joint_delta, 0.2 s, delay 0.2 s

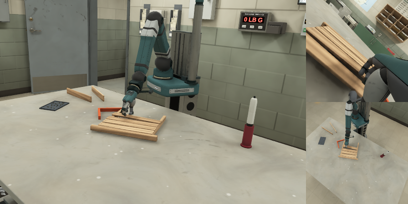R joints -43 32 124 -27 1, 454 391 22, 18 18 -97, 71 66 26, 27, tips 16 18 106, 16 77 107, 6 43 74. Torso joints 508. Base. Camera 905 1599 501, -42 -86 -29, -90 42 6

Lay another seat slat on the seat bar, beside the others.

R556510477511493499t499500500i500500500m500500500 B500500500
